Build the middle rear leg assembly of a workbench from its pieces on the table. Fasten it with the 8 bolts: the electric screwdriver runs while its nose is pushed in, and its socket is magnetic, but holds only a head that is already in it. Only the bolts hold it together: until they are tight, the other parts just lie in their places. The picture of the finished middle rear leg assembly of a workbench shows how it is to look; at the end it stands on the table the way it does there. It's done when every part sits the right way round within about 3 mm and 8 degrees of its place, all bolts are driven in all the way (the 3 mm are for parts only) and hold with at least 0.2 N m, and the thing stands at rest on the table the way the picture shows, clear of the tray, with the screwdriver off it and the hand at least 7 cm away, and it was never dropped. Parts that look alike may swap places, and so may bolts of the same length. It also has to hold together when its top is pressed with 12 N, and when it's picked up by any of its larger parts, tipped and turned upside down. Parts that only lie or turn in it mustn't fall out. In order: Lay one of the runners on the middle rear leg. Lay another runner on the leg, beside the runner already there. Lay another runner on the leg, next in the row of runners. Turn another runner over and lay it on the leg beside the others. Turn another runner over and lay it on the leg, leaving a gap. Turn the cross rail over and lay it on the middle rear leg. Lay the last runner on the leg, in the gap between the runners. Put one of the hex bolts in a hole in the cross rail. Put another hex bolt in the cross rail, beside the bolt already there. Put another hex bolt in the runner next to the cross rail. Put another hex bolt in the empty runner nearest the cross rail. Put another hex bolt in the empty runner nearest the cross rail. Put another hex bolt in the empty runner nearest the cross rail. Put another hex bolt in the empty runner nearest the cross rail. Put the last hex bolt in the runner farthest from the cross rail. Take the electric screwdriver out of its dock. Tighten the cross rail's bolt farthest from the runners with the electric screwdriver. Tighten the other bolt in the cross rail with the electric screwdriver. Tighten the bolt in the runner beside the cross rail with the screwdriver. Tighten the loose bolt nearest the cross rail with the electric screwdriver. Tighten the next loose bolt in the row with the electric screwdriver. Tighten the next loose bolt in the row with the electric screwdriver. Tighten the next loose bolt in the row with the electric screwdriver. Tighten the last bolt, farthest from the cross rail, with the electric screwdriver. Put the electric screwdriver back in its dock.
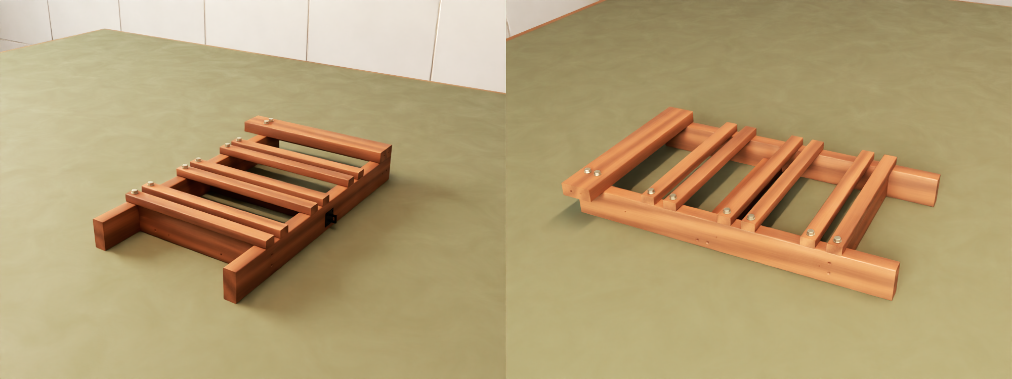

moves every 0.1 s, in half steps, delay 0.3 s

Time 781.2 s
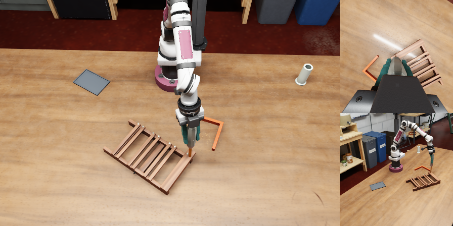C557 R517727372506598481405500470030

R520500506496500516500
R524502507494498517500
R526502508494500517500
R527504510494500517500
R530504510496498516500
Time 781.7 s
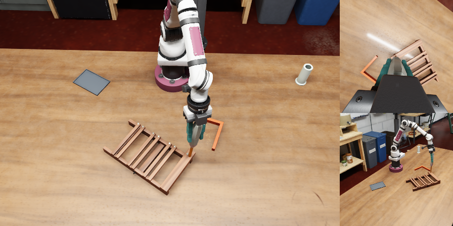C557 R520727373495597478405488471030

R530506510497498517500
R530508510494500517500
R524508507494500517500
R518502504496500513500
R509494503
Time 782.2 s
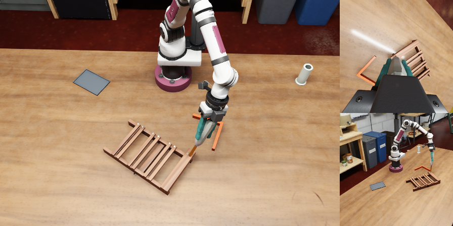C557 R527729375476593472410468471030

R500484500500498494500
R489478497504500487500
R480474494507502482500
R473478493507500479500
R469484492507500476500
